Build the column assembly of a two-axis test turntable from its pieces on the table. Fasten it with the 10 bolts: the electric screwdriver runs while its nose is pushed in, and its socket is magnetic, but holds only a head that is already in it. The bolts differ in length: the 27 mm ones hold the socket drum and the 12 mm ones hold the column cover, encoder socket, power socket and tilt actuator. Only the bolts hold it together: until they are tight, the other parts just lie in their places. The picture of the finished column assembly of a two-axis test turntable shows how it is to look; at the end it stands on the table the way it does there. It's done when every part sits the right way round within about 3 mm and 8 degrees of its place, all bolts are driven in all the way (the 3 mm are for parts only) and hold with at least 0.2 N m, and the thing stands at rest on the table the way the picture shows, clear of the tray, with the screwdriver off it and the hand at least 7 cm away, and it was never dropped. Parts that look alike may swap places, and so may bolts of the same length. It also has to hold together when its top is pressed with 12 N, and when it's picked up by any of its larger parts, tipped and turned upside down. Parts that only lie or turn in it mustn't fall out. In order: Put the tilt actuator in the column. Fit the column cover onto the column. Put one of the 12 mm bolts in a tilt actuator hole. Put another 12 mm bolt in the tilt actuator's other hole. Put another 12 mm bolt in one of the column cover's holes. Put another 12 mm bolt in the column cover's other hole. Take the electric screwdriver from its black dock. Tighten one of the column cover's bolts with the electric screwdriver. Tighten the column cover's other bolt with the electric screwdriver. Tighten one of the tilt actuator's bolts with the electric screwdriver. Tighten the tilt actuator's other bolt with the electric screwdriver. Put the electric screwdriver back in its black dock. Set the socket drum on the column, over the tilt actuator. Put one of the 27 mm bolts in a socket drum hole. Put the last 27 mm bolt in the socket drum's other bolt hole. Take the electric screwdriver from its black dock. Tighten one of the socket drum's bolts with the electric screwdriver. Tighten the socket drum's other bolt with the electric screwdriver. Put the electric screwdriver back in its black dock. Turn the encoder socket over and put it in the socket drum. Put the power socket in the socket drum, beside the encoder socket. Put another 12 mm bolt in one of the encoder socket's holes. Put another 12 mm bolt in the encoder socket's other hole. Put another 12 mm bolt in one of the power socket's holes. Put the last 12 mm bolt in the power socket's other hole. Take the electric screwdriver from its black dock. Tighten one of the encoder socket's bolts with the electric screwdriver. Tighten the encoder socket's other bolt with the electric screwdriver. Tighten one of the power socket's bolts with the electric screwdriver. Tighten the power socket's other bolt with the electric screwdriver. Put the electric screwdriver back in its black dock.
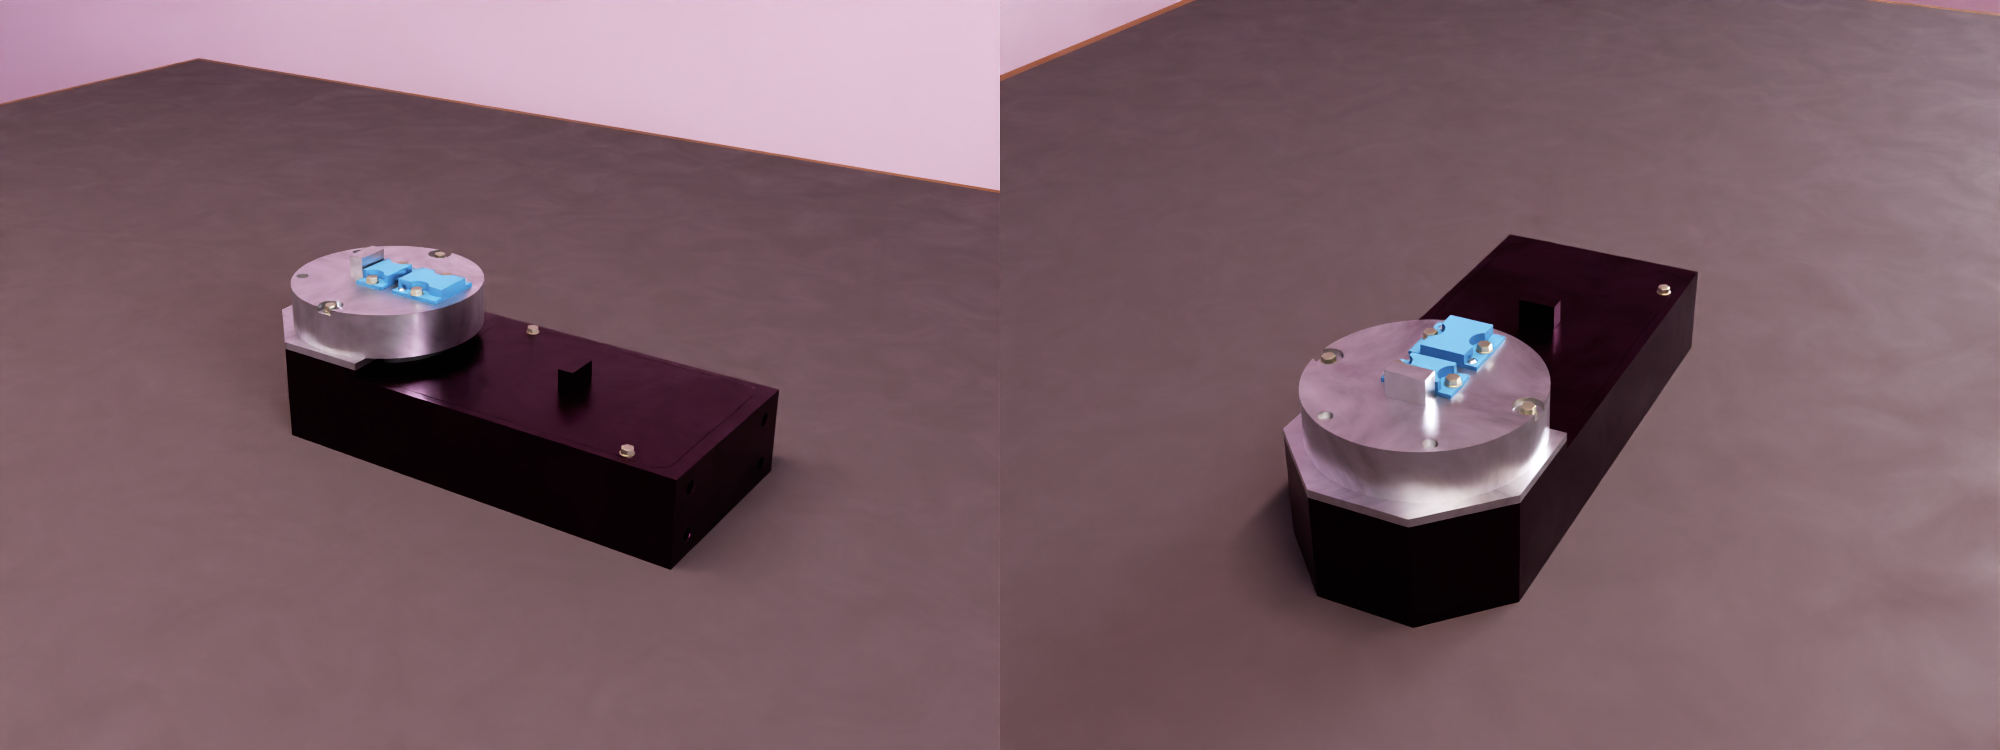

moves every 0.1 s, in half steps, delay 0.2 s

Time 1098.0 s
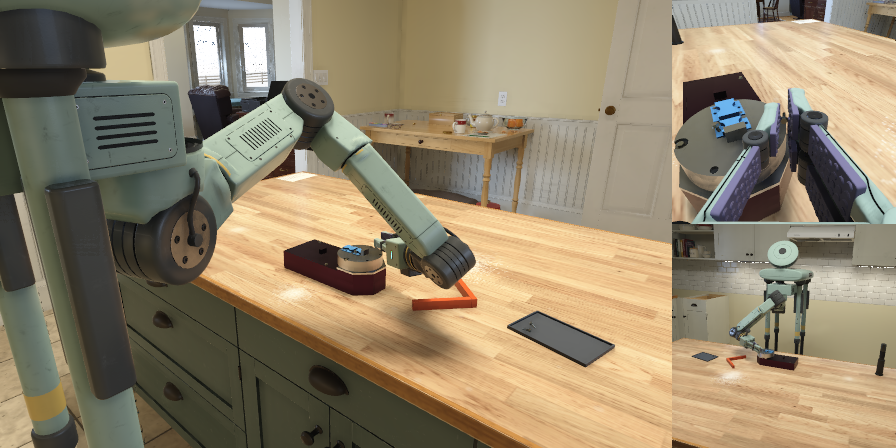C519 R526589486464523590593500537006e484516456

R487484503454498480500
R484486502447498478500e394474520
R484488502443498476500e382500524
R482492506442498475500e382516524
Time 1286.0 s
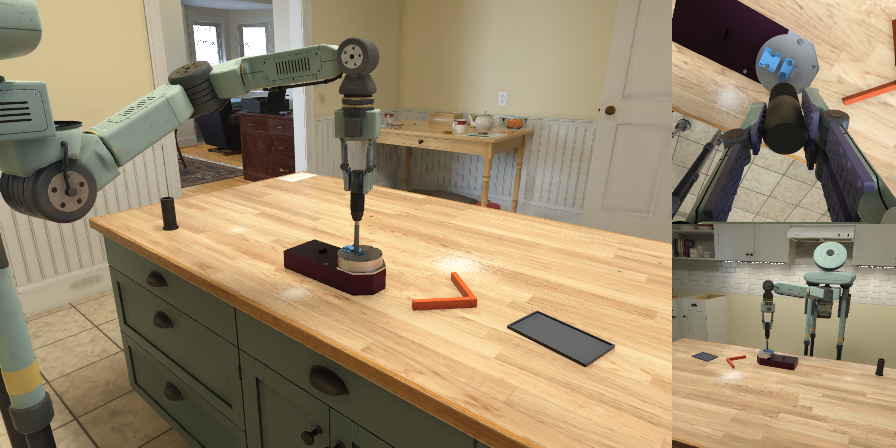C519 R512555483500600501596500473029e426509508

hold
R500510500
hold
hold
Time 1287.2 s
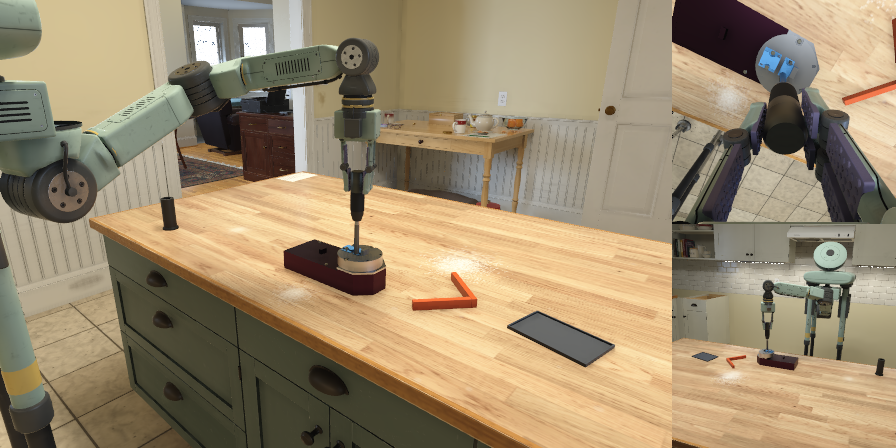C519 R512556483500600501596500472029e426509508

hold
hold
hold
hold
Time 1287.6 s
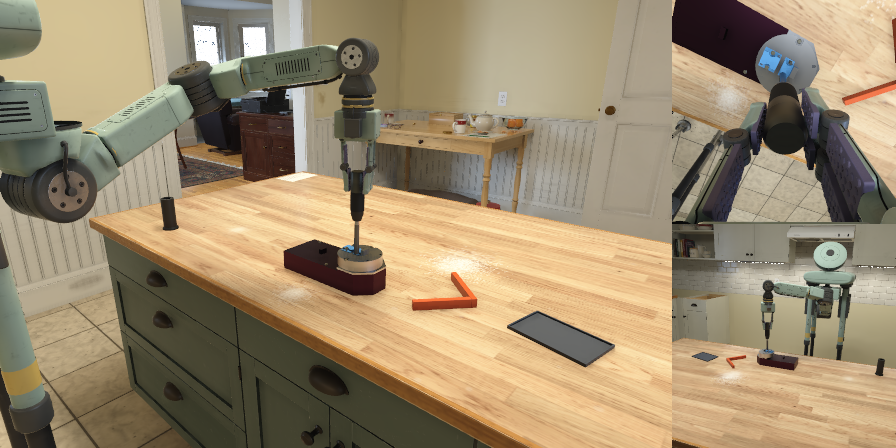C519 R512556483500600501596500472029e426509508

hold
hold
hold
hold
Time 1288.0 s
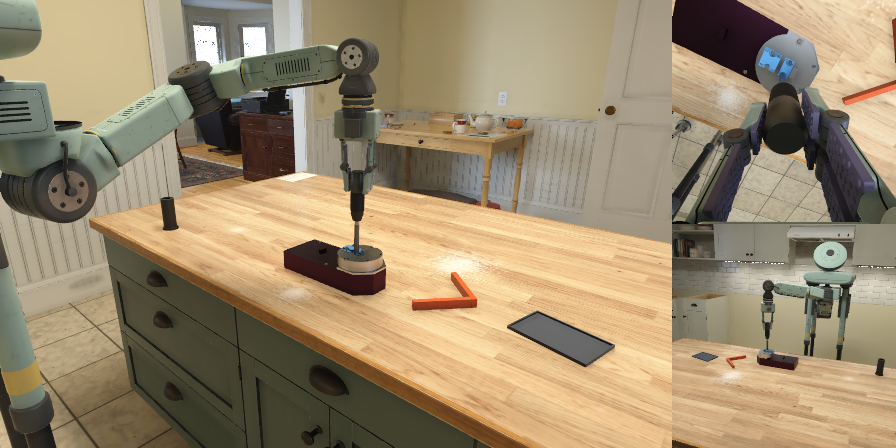C519 R512556483500600501596500472029e426509508

hold
hold
hold
hold
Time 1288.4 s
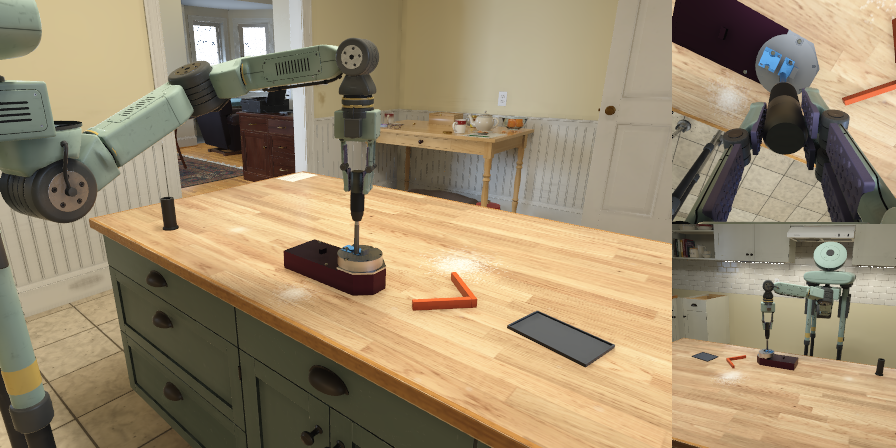C519 R512556483500600501596500472029e426509508

hold
hold
hold
hold
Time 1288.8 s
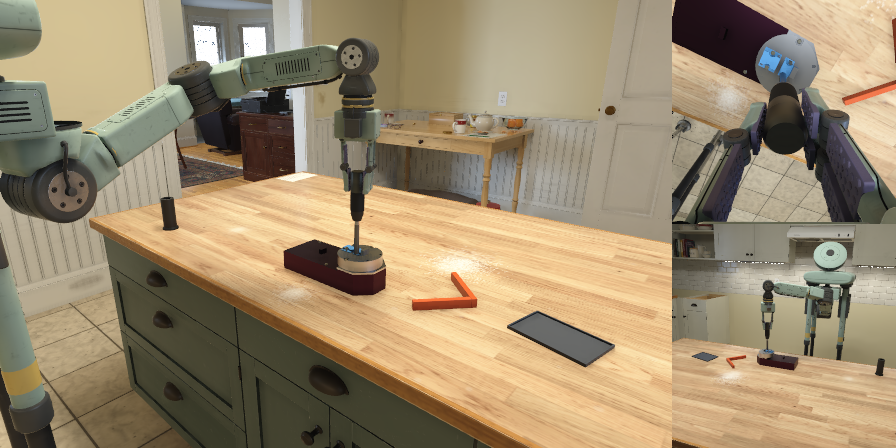C519 R512556483500600501596500472029e426509508

hold
hold
hold
hold
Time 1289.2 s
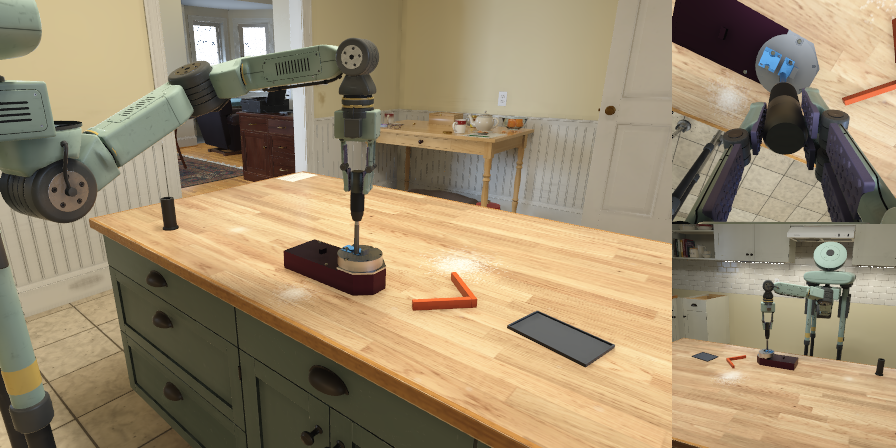C519 R512555483500600501596500472029e426509508

hold
hold
hold
hold
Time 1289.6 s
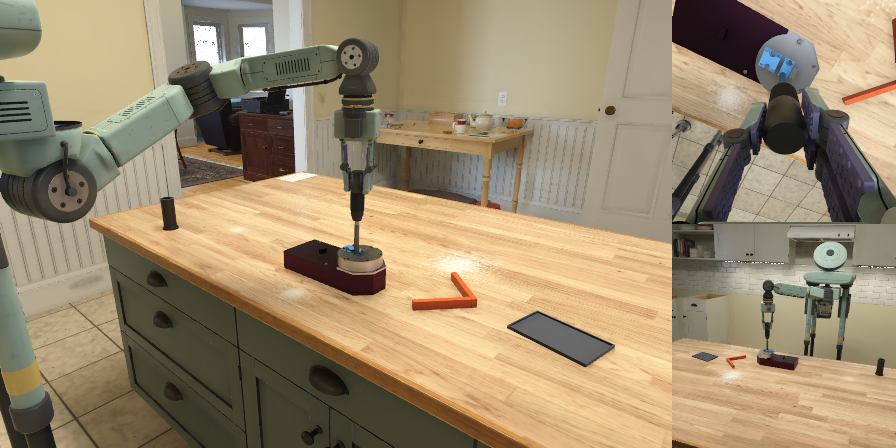C519 R512555483500600501596500472029e426509508

hold
hold
hold
hold
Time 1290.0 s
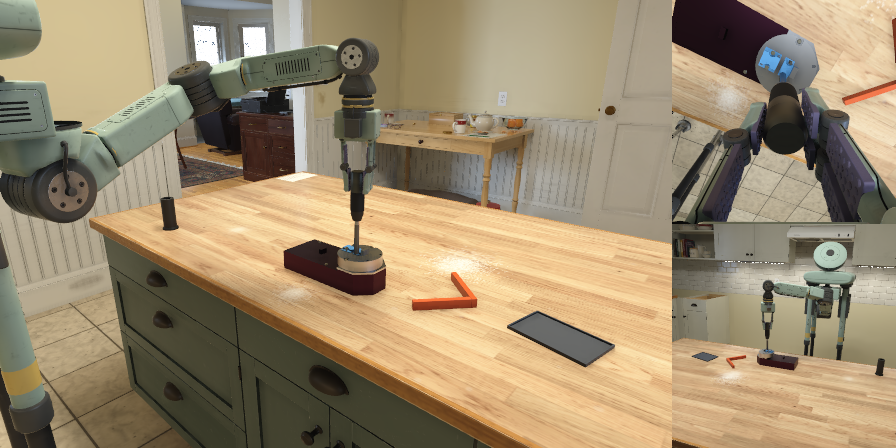C519 R512555483500600501596500472029e426509508

hold
hold
hold
hold
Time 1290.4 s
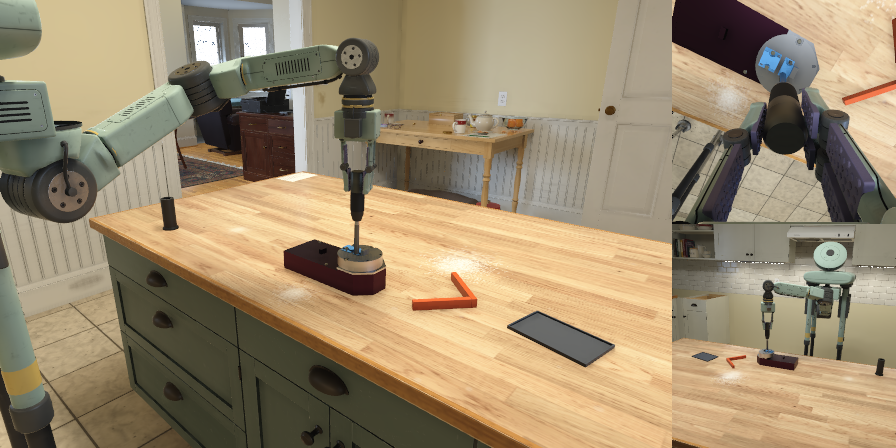C519 R512555483500600501596500472029e426509508

hold
hold
hold
hold
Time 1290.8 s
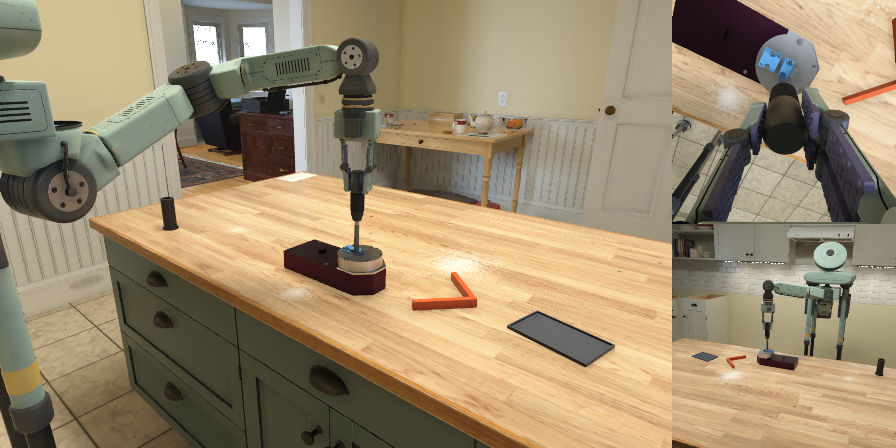C519 R512555483500600501596500472029e426509508

hold
hold
hold
hold
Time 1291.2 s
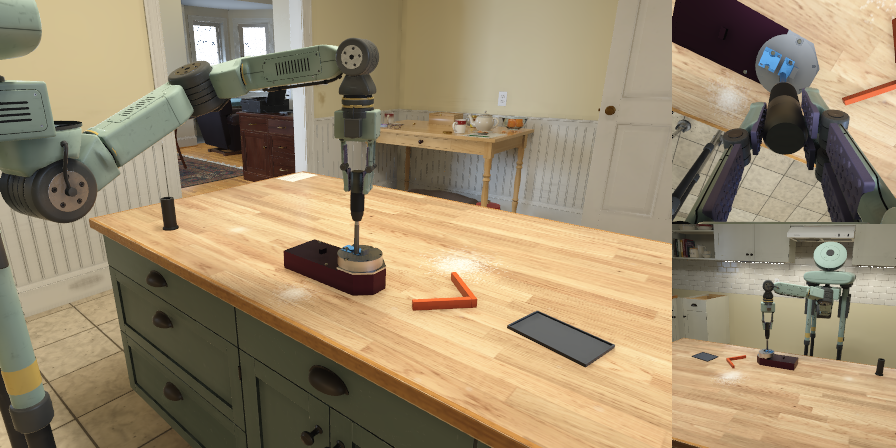C519 R512555483500600501596500472029e426509508

hold
hold
hold
hold
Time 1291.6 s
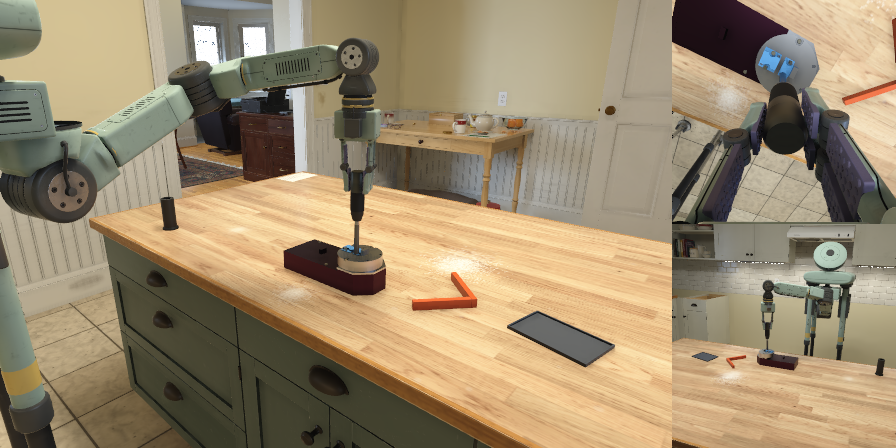C519 R512555483500600501596500472029e426509508

hold
hold
hold
hold
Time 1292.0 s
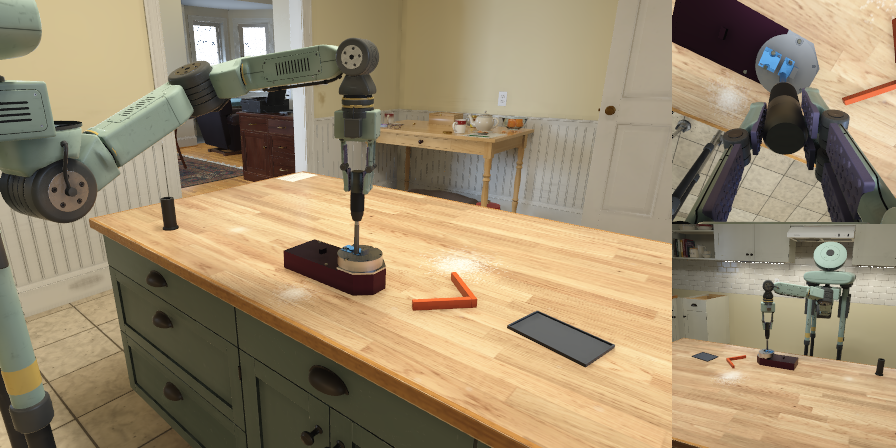C519 R512555483500600501596500472029e426509508

hold
hold
hold
hold
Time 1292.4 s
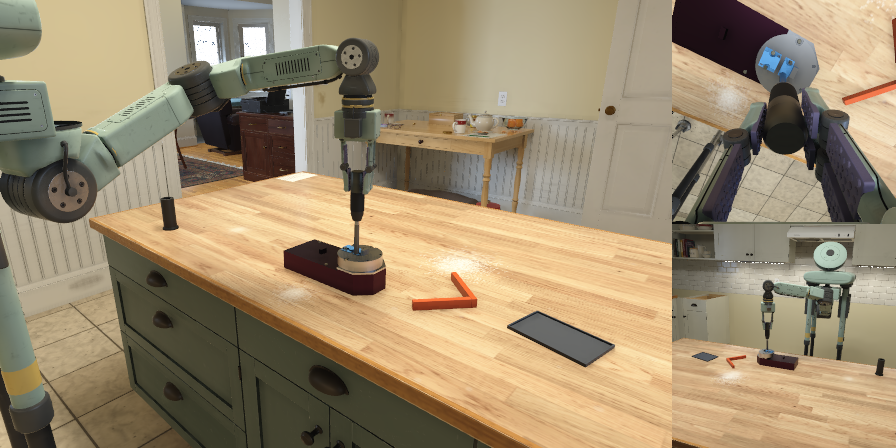C519 R512555483500600501596500472029e426509508

hold
hold
hold
hold
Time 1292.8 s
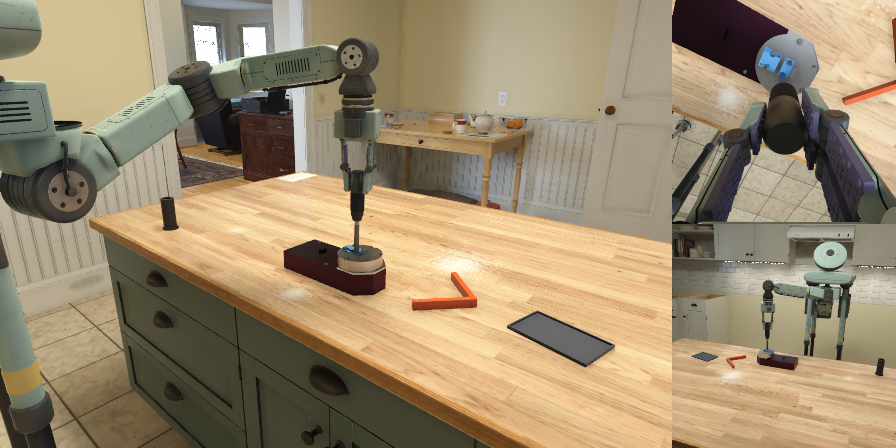C519 R512555483500600501596500472029e426509508

hold
hold
hold
hold
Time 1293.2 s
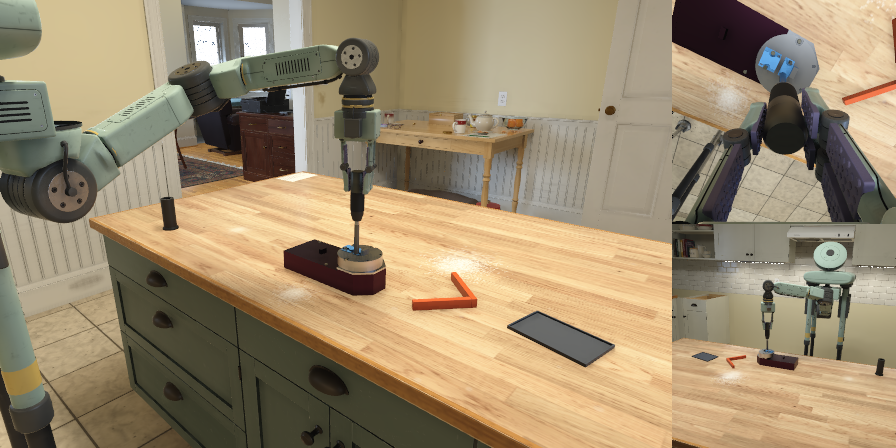C519 R512555483500600501596500472029e426509508

hold
hold
hold
hold
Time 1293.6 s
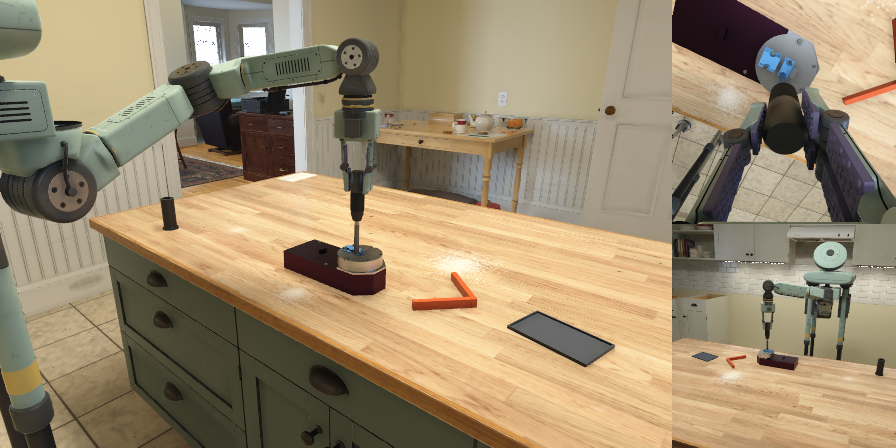C519 R512555483500600501596500472029e426509508

hold
hold
hold
hold
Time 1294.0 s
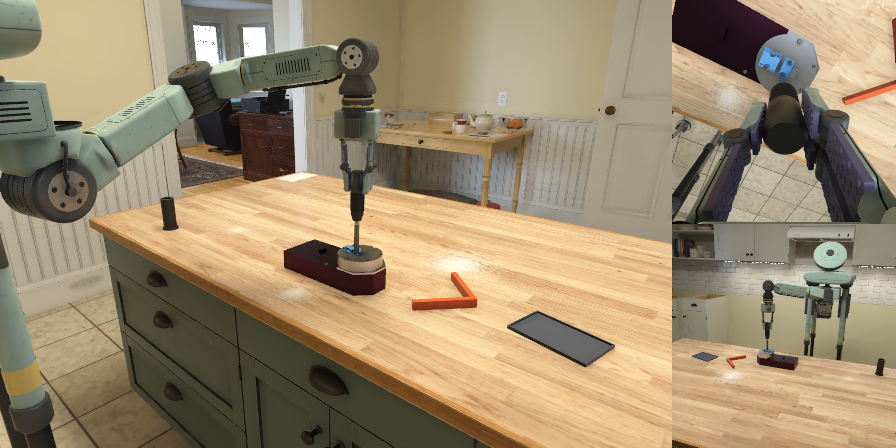C519 R512555483500600501596500472029e426509508

hold
hold
hold
hold
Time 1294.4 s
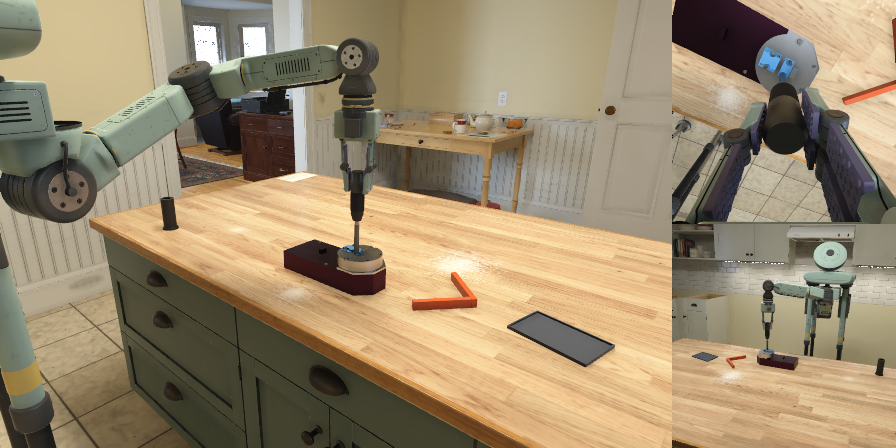C519 R512555483500600501596500472029e426509508

hold
hold
hold
hold
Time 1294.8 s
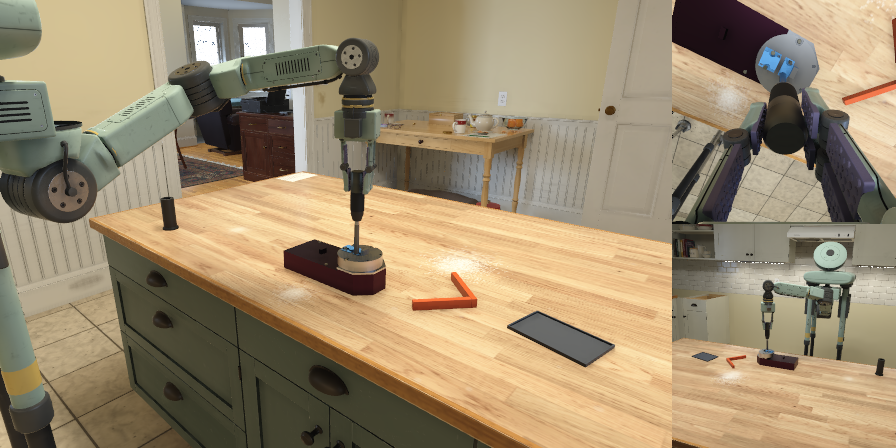C519 R512555483500600501596500472029e426509508

hold
hold
hold
hold
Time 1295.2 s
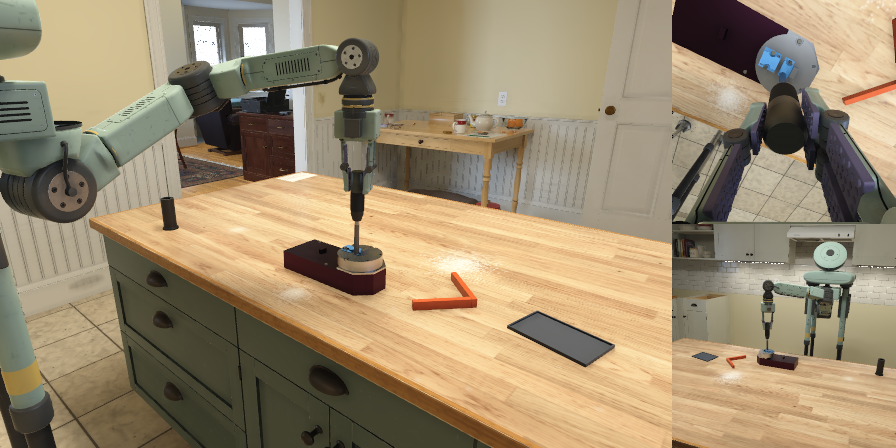C519 R512555483500600501596500472029e426509508

R500504500
R501498502
R501492502
R500488500
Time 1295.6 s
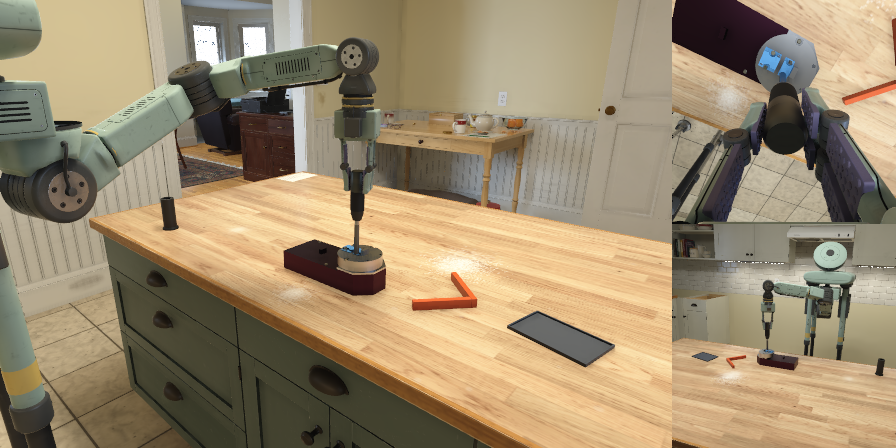C519 R512555483500600500596500472029e426509508

R505484503
R516480513
R522488518
R521494517
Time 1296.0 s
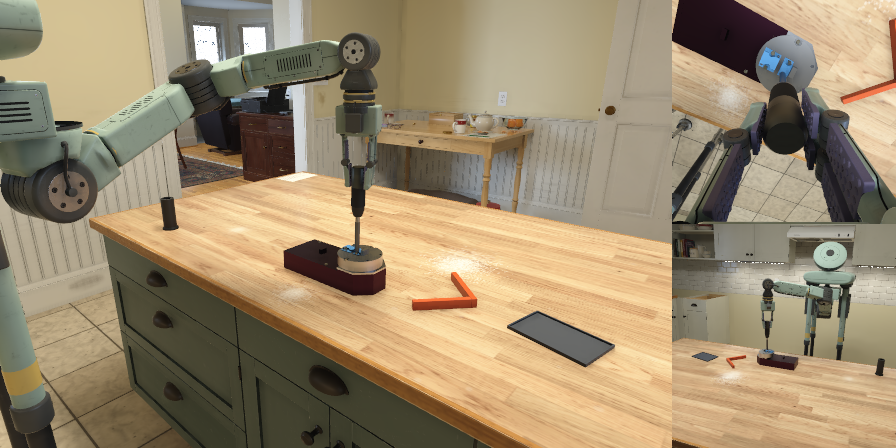C519 R513552485500600500596500472029e427508507

R513498513
R508500507
R502504503
R501506502
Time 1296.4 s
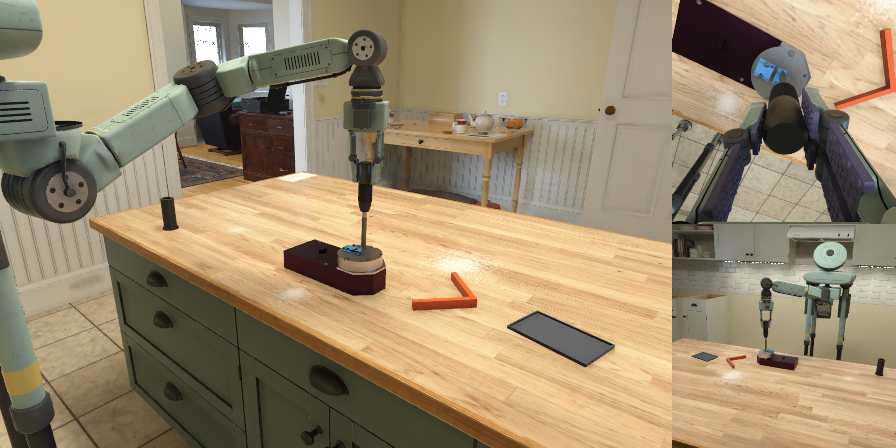C519 R516552488500600500596500473029e429508505

R498506501
R498504501
R498504501
R497504502
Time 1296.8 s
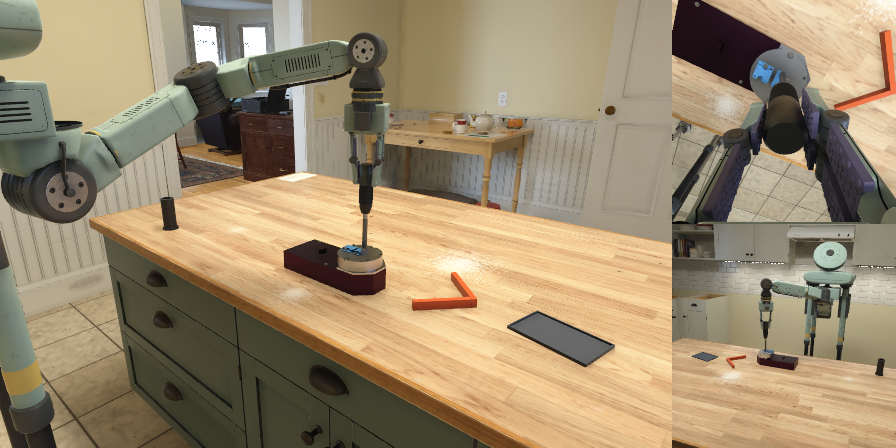C519 R516553488500600500596500472029e429509505

hold
hold
R500502500
R500504500
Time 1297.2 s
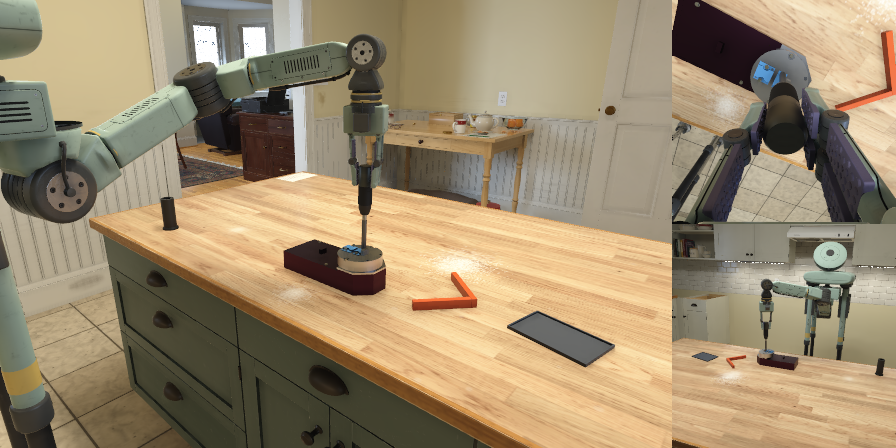C519 R516554488500600500596500472029e429509506

R500508500
R501510502
R501512502
hold
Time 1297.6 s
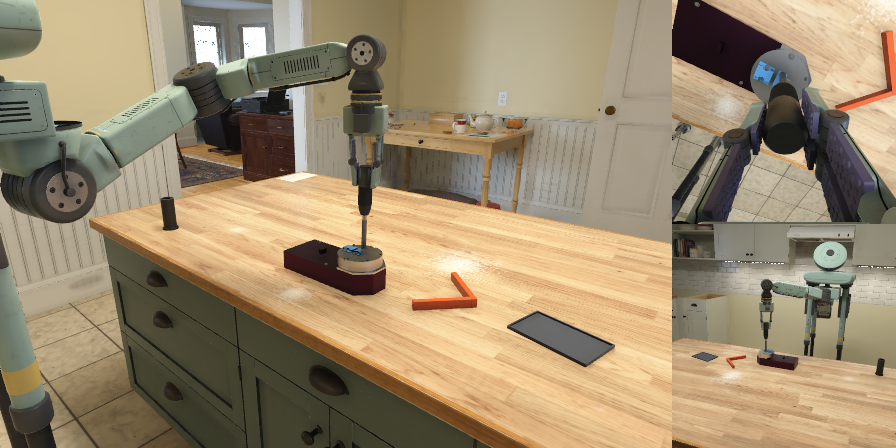C519 R516554488500600500596500472029e429509506

R500510500
hold
hold
R501510502
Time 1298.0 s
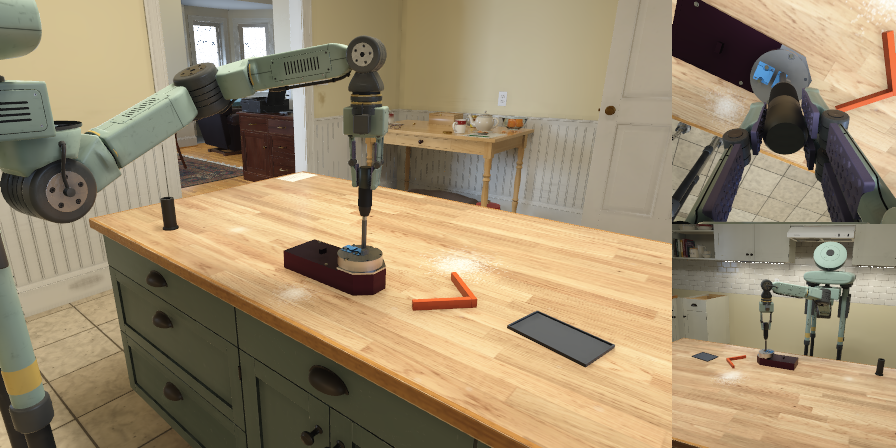C519 R516554488500600500596500472029e429510506

hold
hold
R500510500
hold
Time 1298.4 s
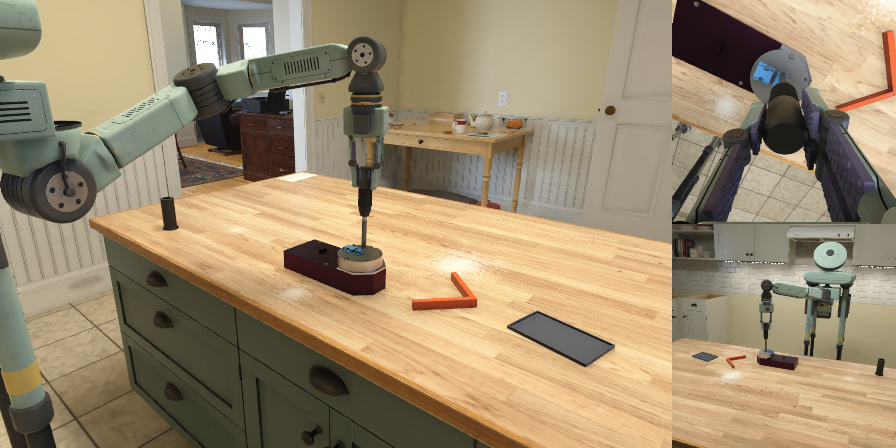C519 R516555488500600500596500472029e429510506

hold
R501508502
hold
hold
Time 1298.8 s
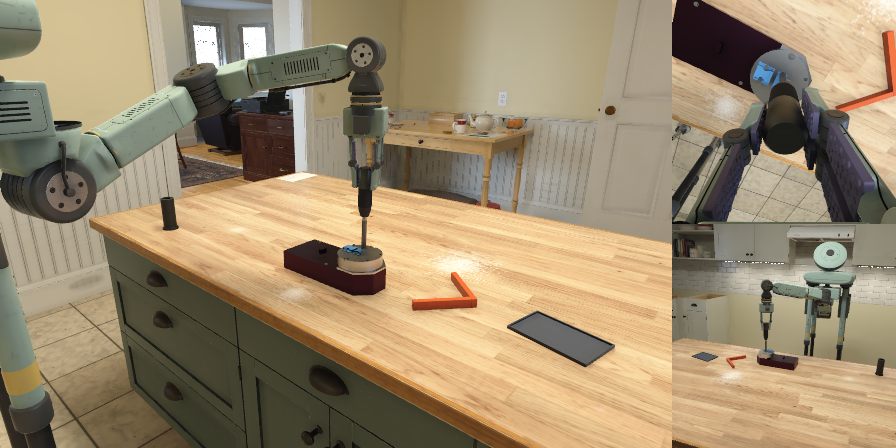C519 R516555488500600500596500472029e429510506

hold
hold
hold
hold
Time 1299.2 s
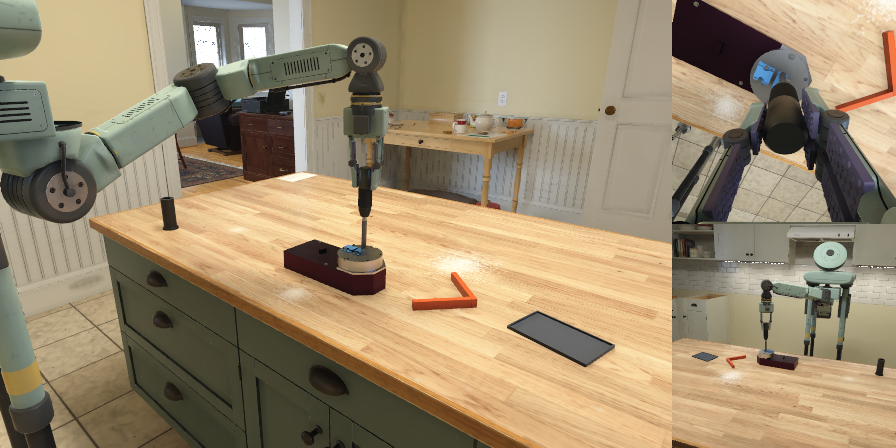C519 R516555488500600500596500472029e429510506

hold
hold
hold
R500508500
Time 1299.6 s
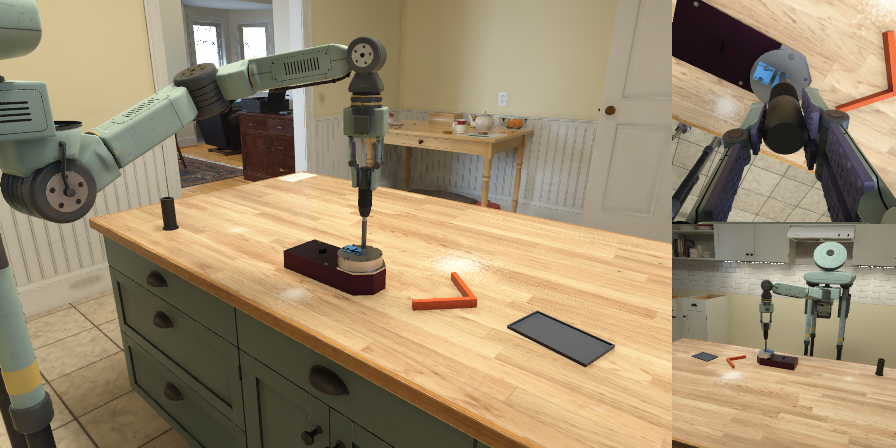C519 R516555488500600500596500472029e429510506

hold
hold
hold
R501510502
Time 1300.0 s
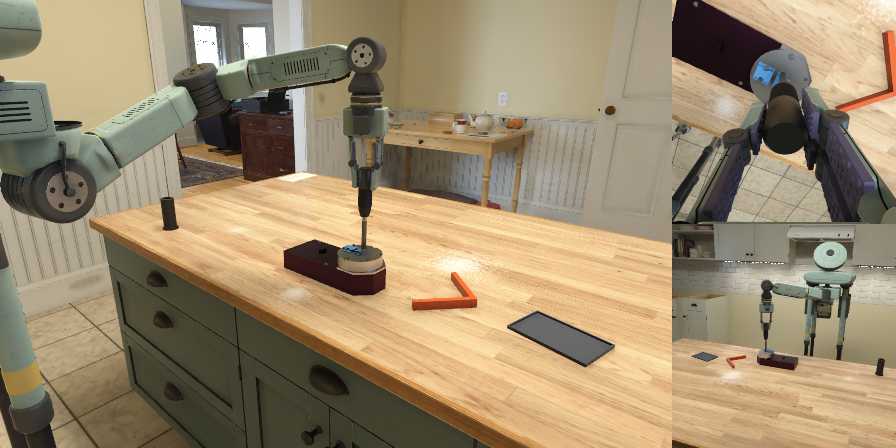C519 R516555488500600500596500472029e429510506

hold
hold
hold
R502508499
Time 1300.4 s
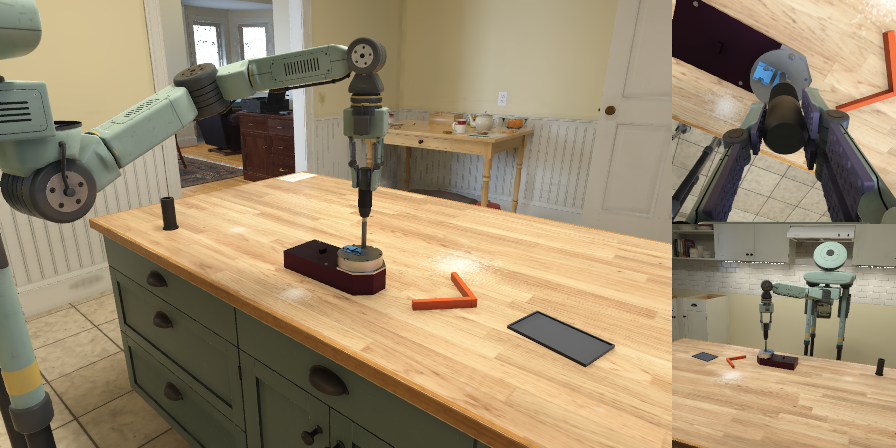C519 R516555488500600500596500472029e429510506

hold
hold
R500508500
hold
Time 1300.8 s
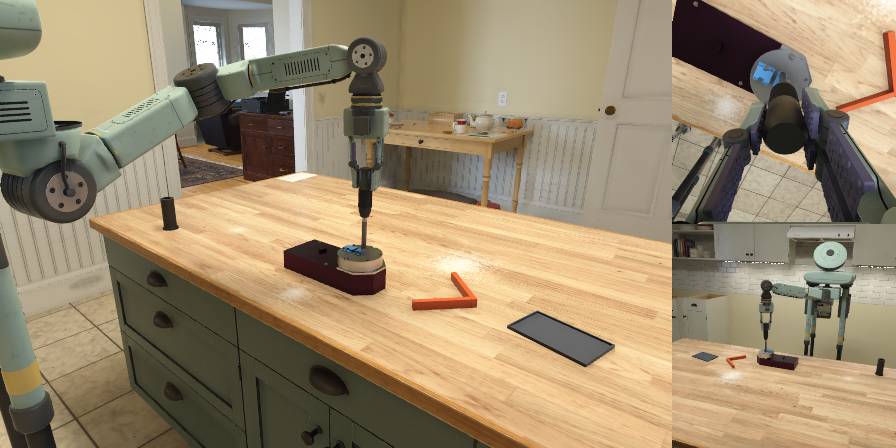C519 R516555488500600501596500472029e429510506

hold
R500508500
hold
hold
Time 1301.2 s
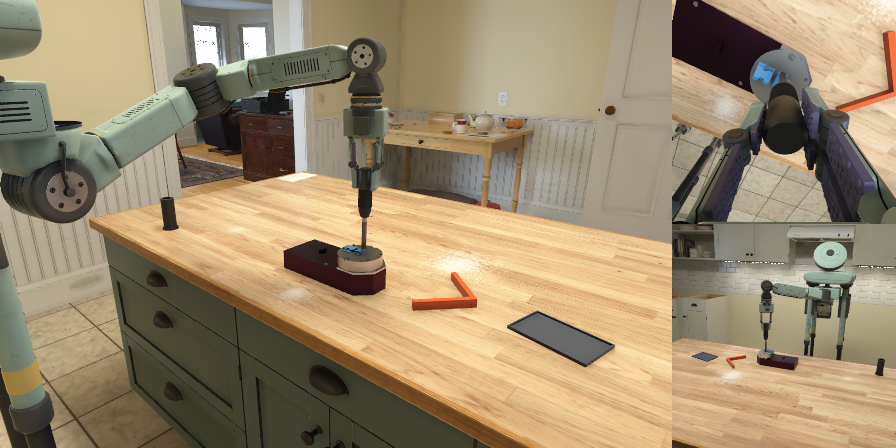C519 R516555488500600501596500472029e429510506

hold
R501510502
hold
hold
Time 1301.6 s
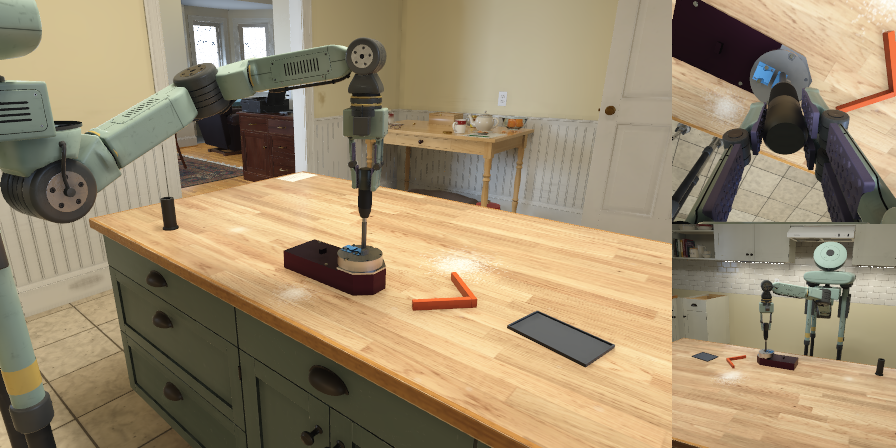C519 R516555488500600501596500472029e429510506

R500508500
hold
hold
hold
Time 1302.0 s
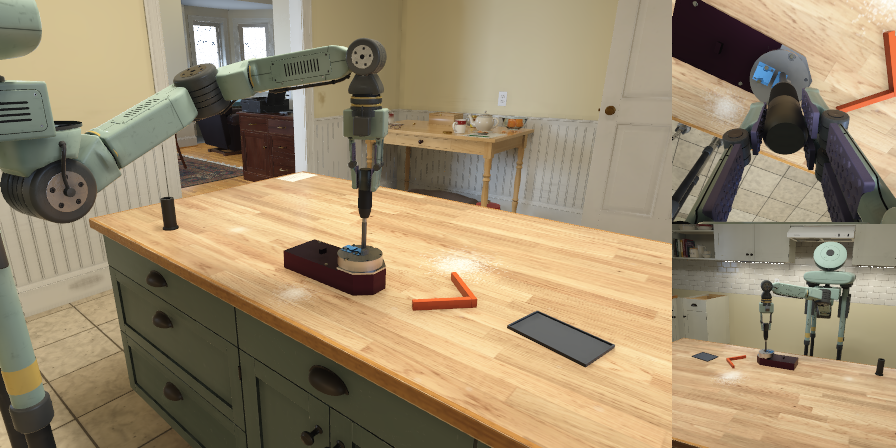C519 R516555488500600501596500472029e429510506

R501510502
hold
hold
hold
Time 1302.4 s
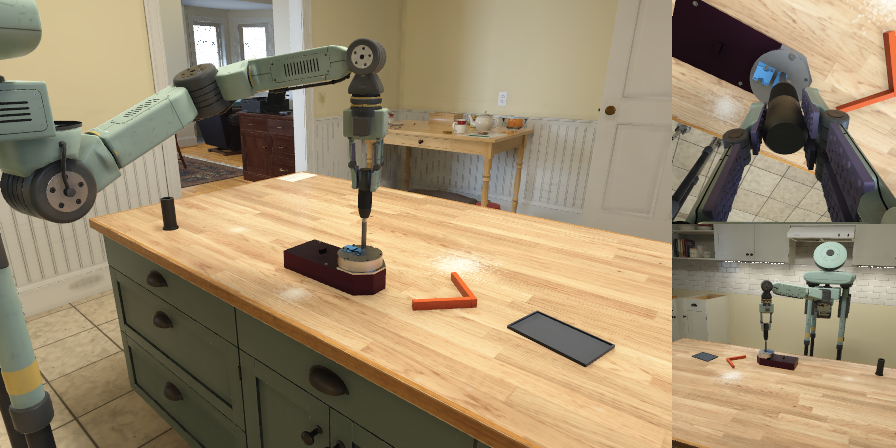C519 R516555488500600500596500472029e429510506

hold
hold
hold
hold
